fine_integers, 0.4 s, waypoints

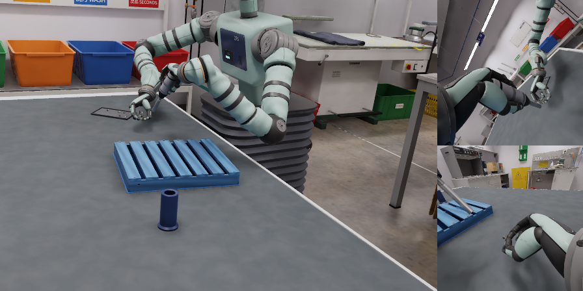R 478 49 47, -7 75 -66, 100 10 1, 0, tips 15 34 90, 16 44 92, 6 37 57. L 453 178 203, 19 -55 -82, -14 81 -57, 26, tips 13 -18 104, 20 -55 105, 6 -57 105. Base. Camera 1025 1567 567, -46 -82 -35, -88 46 9
47823,4945,4726,-16189,-17962,-7445,0,1485,3447,9047,1575,4429,9178,561,3656,5750,45295,17826,20304,-2931,28559,-8889,2563,1293,-1776,10441,1980,-5543,10544,582,-5654,10485,0,0,0

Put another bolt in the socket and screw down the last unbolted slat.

46471,5736,5409,-14220,-16404,-9100,0,1537,3688,8929,1565,4228,9068,552,3651,5821,44459,15742,19102,-106,27967,-10248,1040,1468,-4276,9645,1835,-4219,10132,525,-4530,10050,0,-19,-2
